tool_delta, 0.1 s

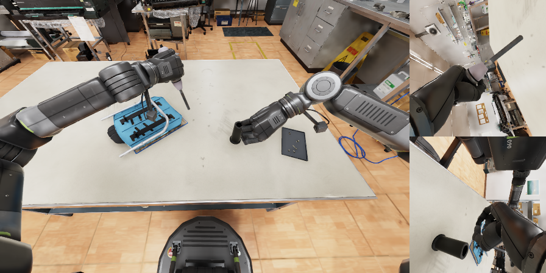R 128 367 275, -50 78 38, -60 0 -80, 0, tips 18 40 106, 19 53 108, 7 45 64, -10 42 57, -22 41 52. L -117 251 477, -19 36 91, -96 11 -25, 0, tips 36 -63 103, 20 -35 71, 5 -34 71, -9 -30 66, -21 -28 65. Base. Camera 1251, 0 81 59, 100 0 0

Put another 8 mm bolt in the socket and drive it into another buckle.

R482528542502486501500t501503499i501496498m500499501r500500500l500500500 L534477463513506499500t498498499i502490483m500489485r499486489l499488481 B500500500
